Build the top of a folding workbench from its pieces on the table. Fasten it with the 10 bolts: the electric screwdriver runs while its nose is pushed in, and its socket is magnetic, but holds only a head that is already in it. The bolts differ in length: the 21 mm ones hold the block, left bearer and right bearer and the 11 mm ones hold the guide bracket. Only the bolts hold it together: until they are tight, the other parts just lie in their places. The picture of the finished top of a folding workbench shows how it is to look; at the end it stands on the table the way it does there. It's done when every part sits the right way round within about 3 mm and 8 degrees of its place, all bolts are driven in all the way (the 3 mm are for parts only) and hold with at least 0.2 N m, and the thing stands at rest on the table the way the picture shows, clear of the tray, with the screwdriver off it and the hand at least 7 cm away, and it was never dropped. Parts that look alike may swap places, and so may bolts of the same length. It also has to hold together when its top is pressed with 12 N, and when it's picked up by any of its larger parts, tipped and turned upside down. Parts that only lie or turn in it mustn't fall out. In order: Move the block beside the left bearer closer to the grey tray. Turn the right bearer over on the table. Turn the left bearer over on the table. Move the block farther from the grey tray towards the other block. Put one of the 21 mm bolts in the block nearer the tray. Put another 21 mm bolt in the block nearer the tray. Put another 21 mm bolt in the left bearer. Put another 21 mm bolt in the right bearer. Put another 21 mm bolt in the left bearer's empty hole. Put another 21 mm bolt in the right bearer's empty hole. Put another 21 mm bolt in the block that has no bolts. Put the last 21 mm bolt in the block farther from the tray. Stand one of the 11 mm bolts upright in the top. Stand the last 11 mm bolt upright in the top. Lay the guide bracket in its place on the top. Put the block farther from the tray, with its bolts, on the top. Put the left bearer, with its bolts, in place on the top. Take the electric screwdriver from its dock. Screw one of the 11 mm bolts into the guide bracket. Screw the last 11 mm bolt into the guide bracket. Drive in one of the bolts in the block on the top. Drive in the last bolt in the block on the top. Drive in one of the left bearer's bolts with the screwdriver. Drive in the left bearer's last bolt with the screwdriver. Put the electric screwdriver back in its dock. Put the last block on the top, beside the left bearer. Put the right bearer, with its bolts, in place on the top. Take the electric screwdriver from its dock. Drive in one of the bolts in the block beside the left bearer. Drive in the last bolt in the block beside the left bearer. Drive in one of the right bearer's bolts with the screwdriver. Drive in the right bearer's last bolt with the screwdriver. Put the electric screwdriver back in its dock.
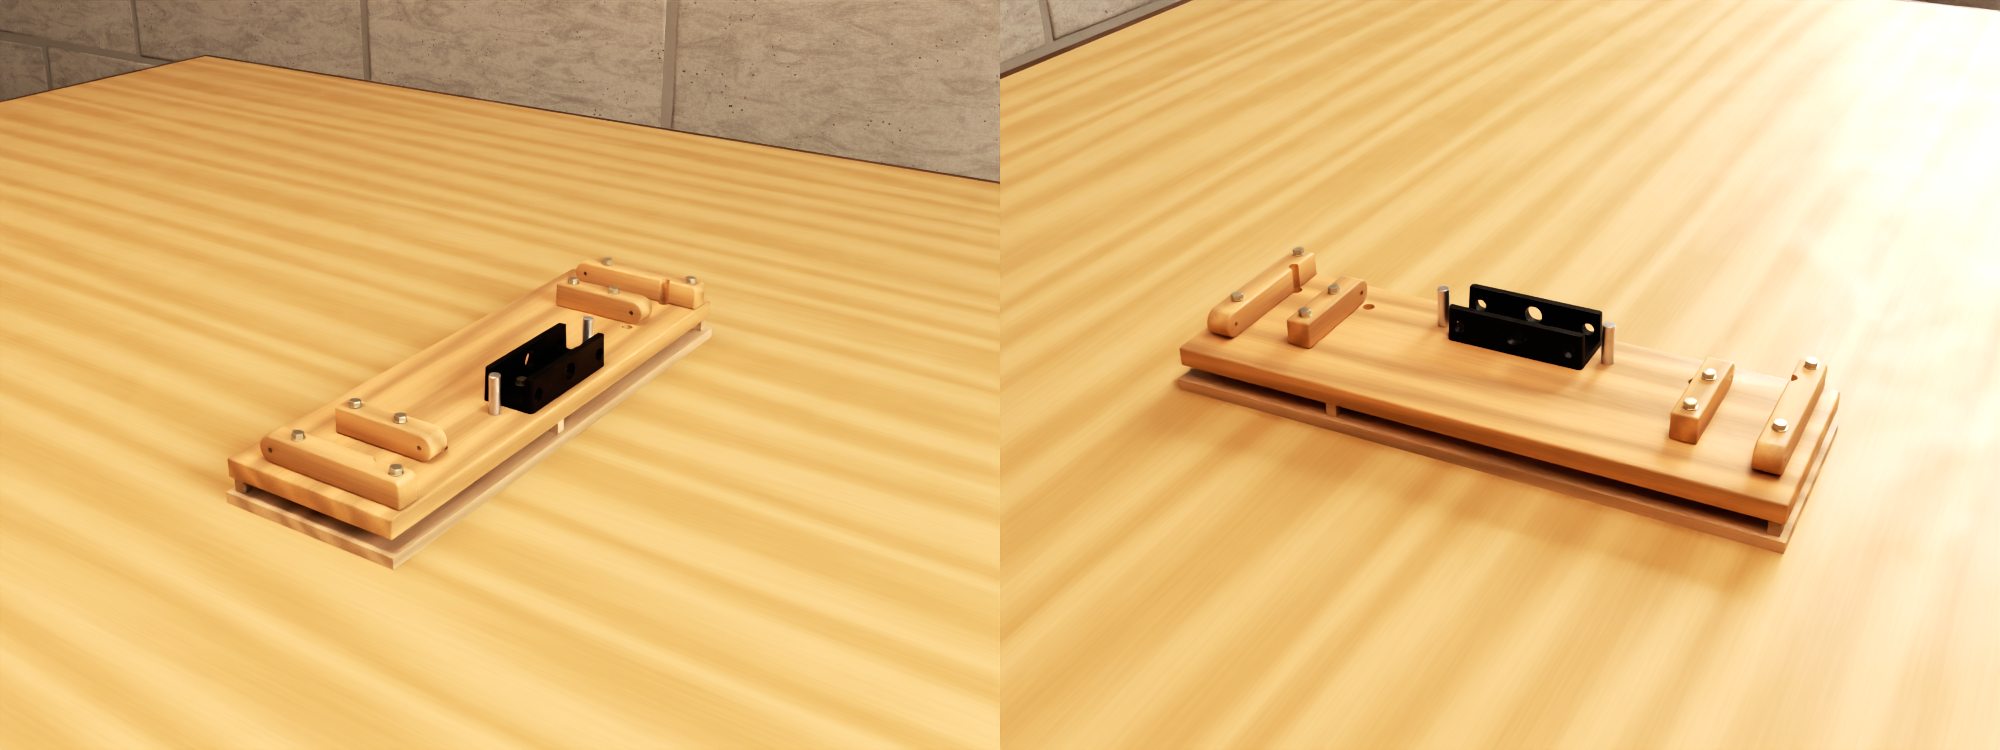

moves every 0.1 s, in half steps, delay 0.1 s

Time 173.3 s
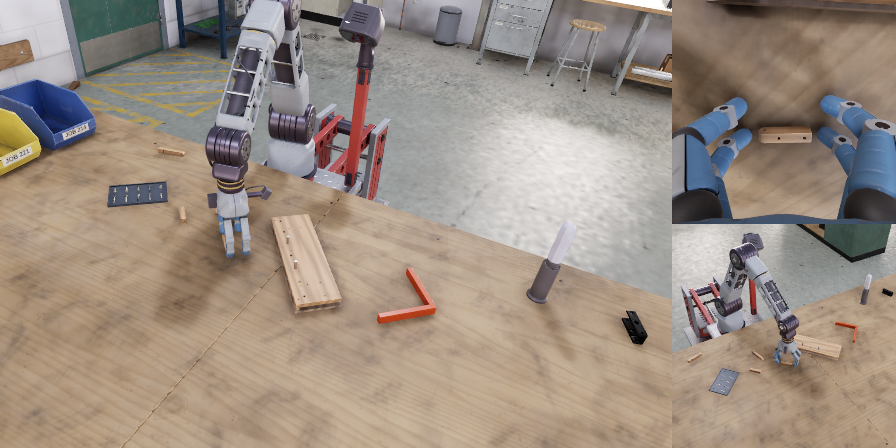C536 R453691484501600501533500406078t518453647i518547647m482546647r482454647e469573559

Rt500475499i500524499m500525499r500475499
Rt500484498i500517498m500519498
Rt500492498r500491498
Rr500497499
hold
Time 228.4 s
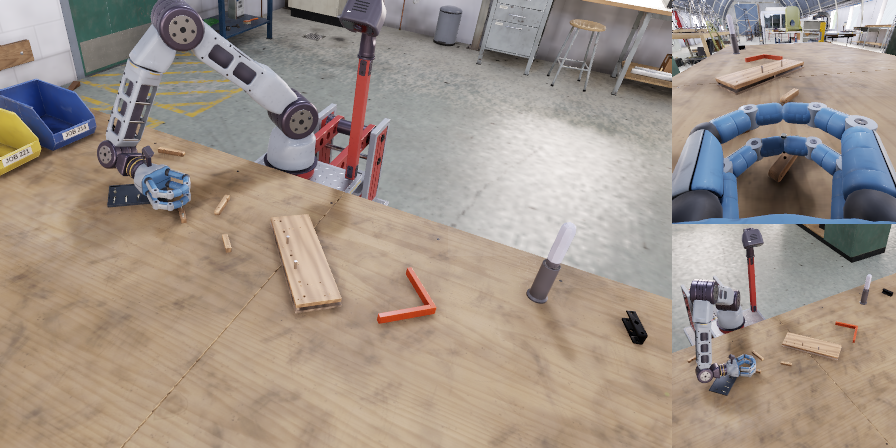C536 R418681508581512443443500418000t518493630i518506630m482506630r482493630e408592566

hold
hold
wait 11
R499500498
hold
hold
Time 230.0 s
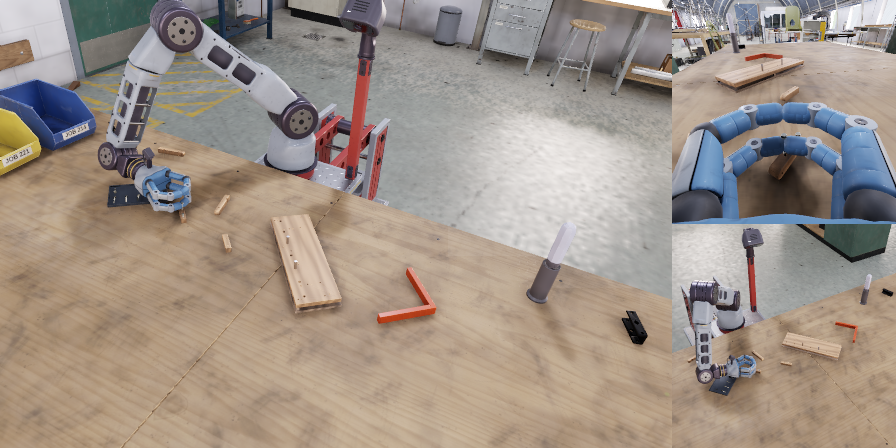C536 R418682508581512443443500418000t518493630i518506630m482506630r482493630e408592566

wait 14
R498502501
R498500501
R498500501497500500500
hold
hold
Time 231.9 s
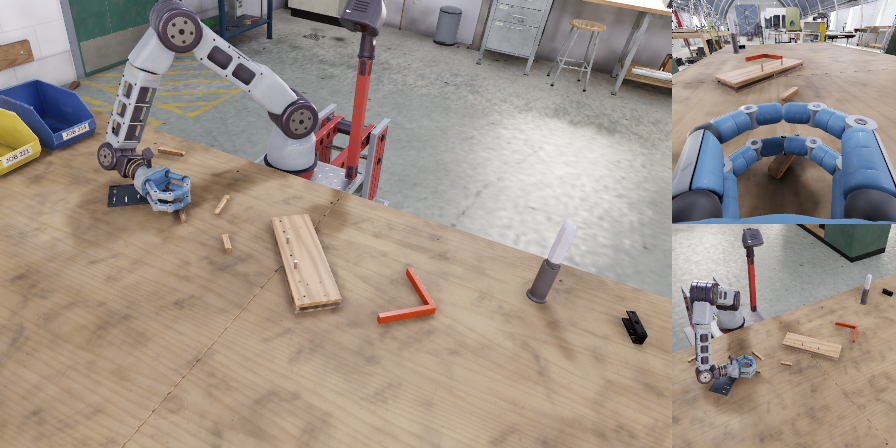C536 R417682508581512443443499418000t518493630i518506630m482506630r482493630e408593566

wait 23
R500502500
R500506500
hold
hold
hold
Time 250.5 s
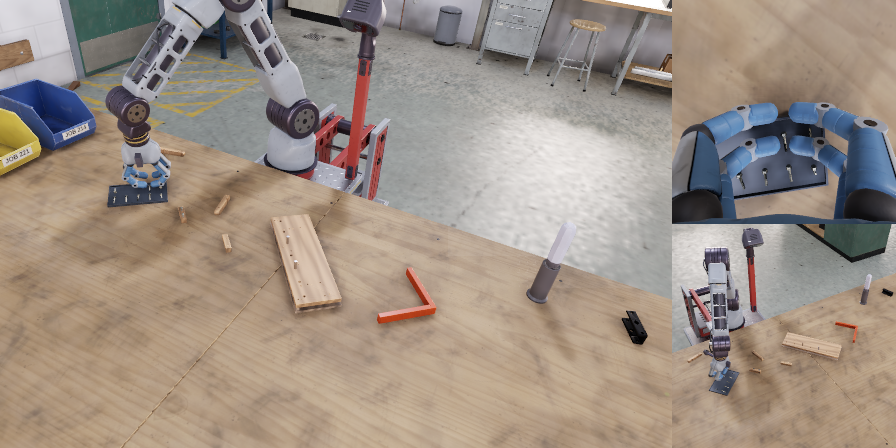C536 R386692541501598521598495517009t518487630i518512630m482513630r482488630e440568573

R500510500e502512503
R500504500
hold
hold
hold
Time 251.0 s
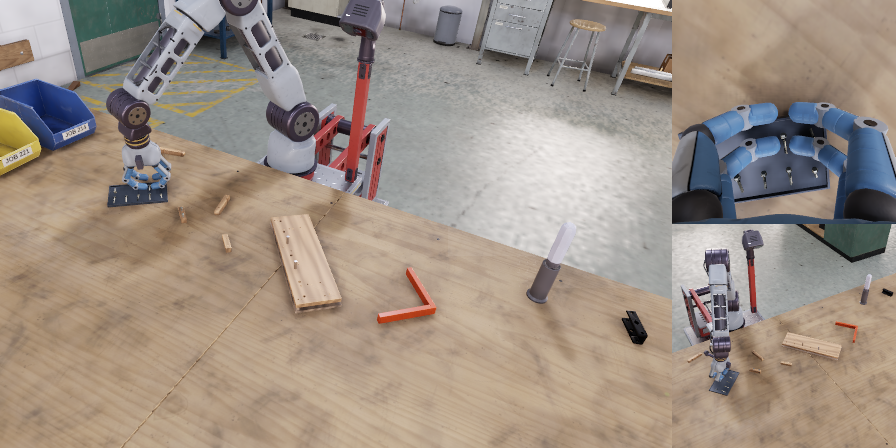C536 R387693541501598521598495517009t518487630i518512630m482513630r482488630e441570573

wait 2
Rt500502500i500499500m500499500r500501500
Rt500506500i500495500m500496500r500504500
hold
Ri500495500m500495500r500504500
Rt500504500i500495500m500495500r500504500
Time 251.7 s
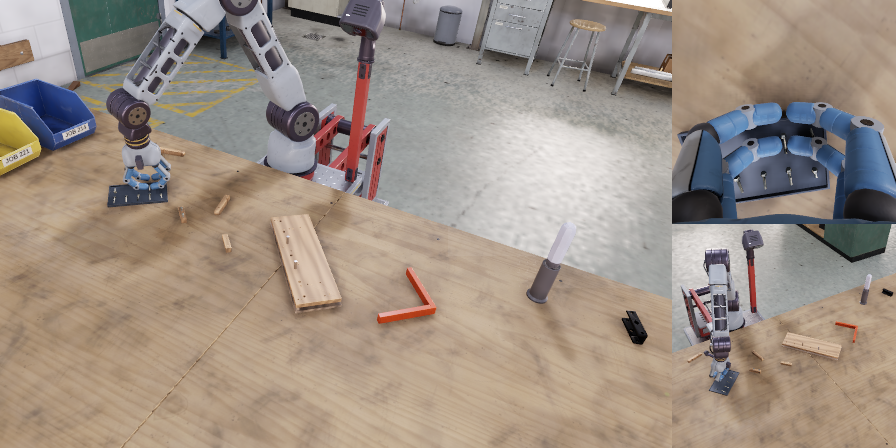C536 R387693541501598521598495517001t518492630i518509630m482510630r482491630e441570573

Rm500495500r500504500
Rt500500499i500498499m500498499r500502500
Rt500502497i500495496m500496497r500504497
hold
Ri500495497m500495497r500505497
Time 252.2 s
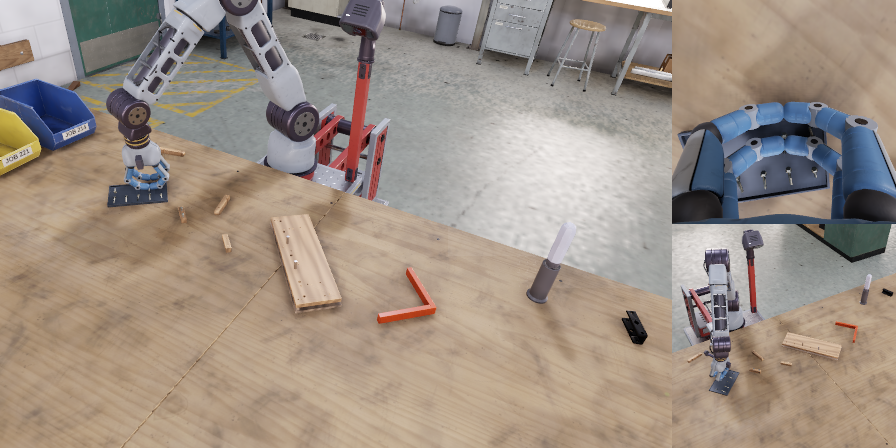C536 R387693541501598521598495517000t518493630i518506631m482507631r482493630e441570573

Ri500494497m500494497r500506497
Rt500503498m500494496
Rt500504498i500493496m500493496r500507496
R500498500
R500496500
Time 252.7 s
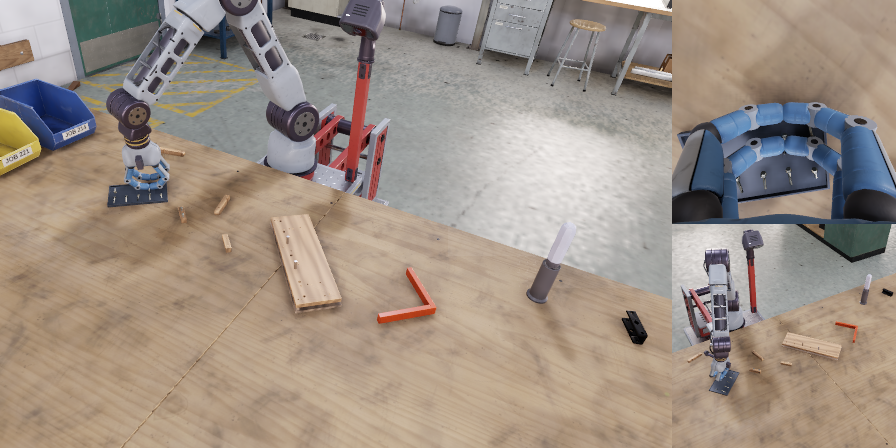C536 R387693541501598521598495517000t518494630i518505630m482507630r482493630e441570573

R499488498
R500476497m500493496r500507496
R500470497
R500474500
R500482500
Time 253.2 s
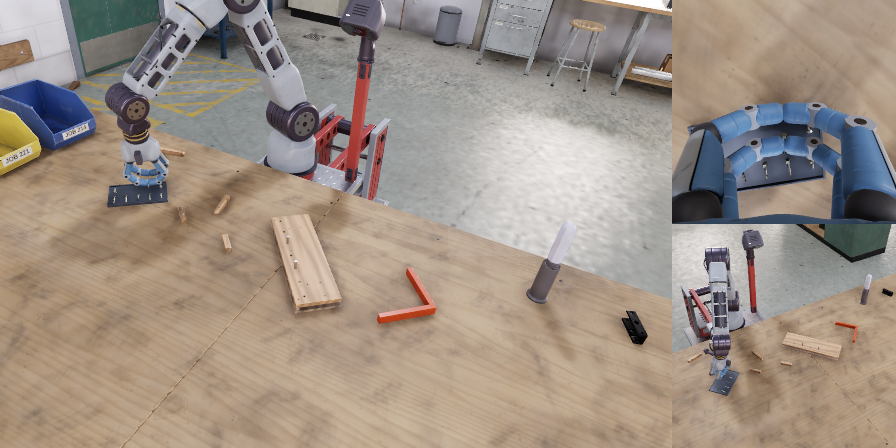C536 R387689540501598521598495517000t518494630i518505630m482506630r482493630e443569574

hold
R500498500
hold
Rt500502499i500496498m500496498r500504498
hold
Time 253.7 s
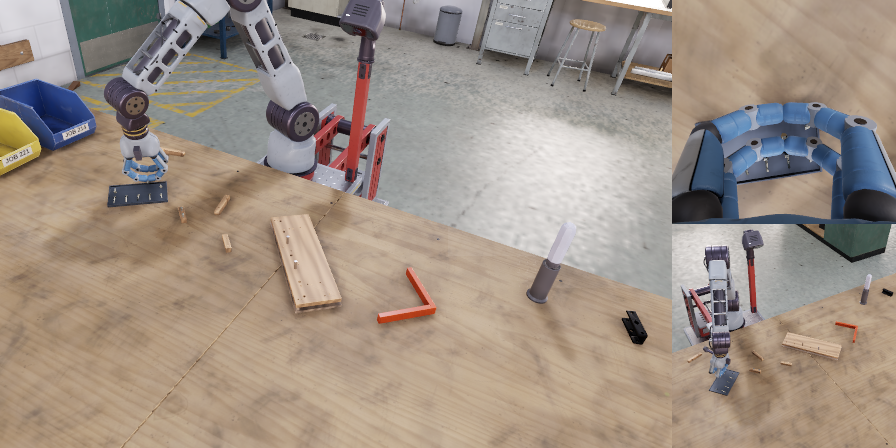C536 R387687540501598521598495517000t518494630i518506630m482506630r482493630e444568575

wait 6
Rm500497498
hold
hold
hold
hold
hold
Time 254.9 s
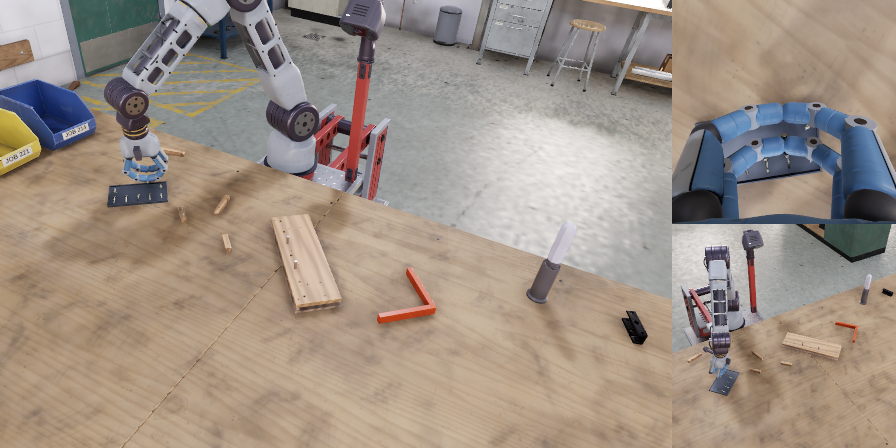C536 R387687540501598521598495517000t518494630i518506630m482506630r482494630e444568575

hold
hold
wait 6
Rt500503499m500496498r500504498
hold
hold
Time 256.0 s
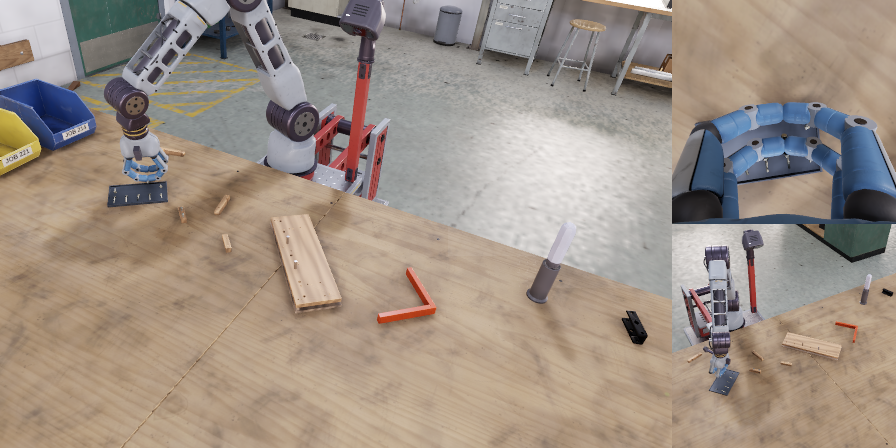C536 R387687540501598521598495517000t518494630i518506630m482506630r482494630e444568575

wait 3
Ri500495497
R503494500500504500500
R509488498504510502500
R521484494510520503500
R533482490517532502500
R544480485521544501500
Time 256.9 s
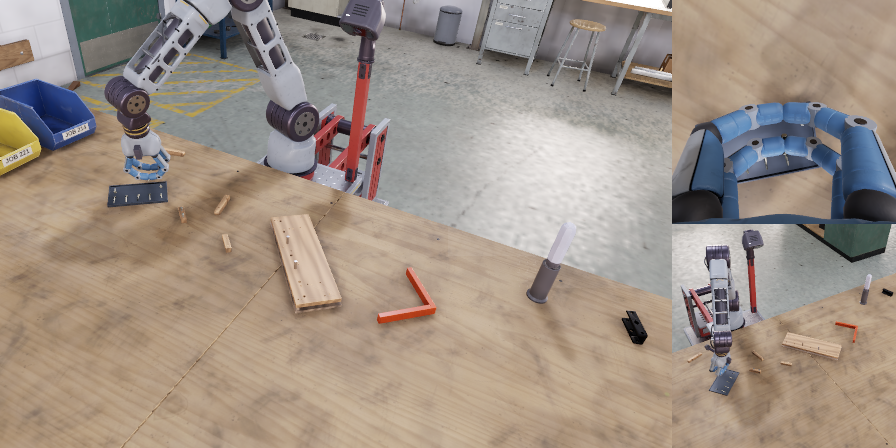C536 R389685540502597524599495509000t518494630i518506630m482506630r482494630e445568575

R549482481526554500500
R551484480528558496500
R551486480529558492500
R549486481528558490500
R548486480526558487500
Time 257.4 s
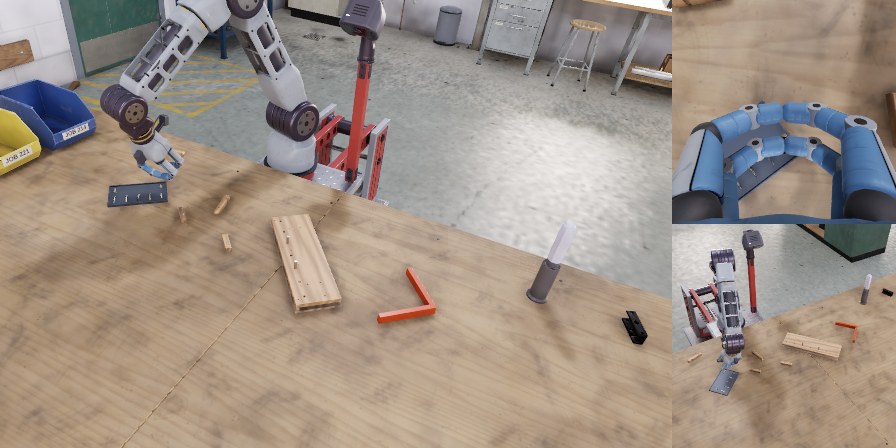C536 R402680536519589541592497462000t518494630i518506630m482506630r482494630e444571567

R547486478523560484500
R543488476524560481500
R540488473521560478500
R539490472517560476500t500503498
R539490475513560474500t500504498i500494497m500495497r500505497
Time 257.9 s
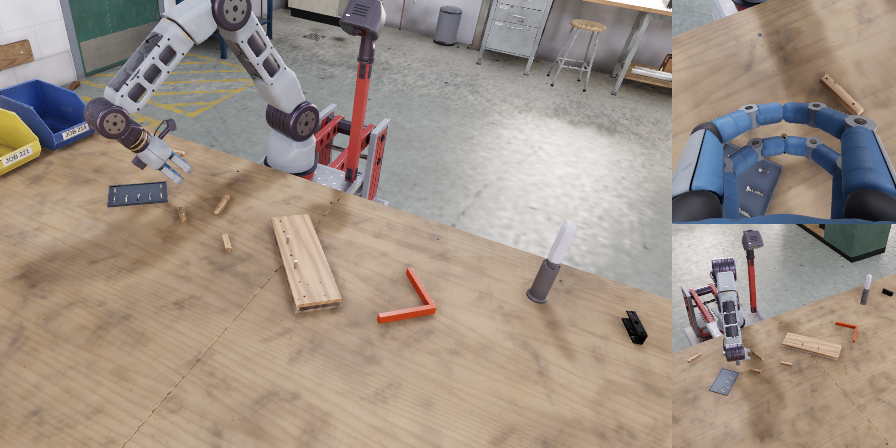C536 R415676529553575539560500420000t518494630i518506630m482506630r482494630e436577561

R535494477512560473500i500493497m500494497r500506497
R532498480509560473500t500505497i500492496m500493496r500507496
R532502482505560471500i500492495
R532502482500562472500
R530502484498562471500t500505497
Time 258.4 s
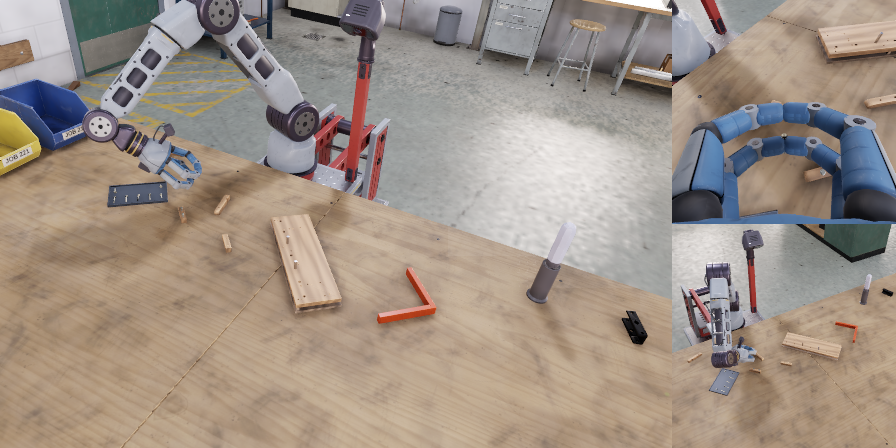C536 R425673522583555509510500400000t518494630i518505630m482506630r482494630e430579564

R530502486495560471500
R531504488492560471500
R533504490489560473500
R533504490487560477500
R531506491485558478500
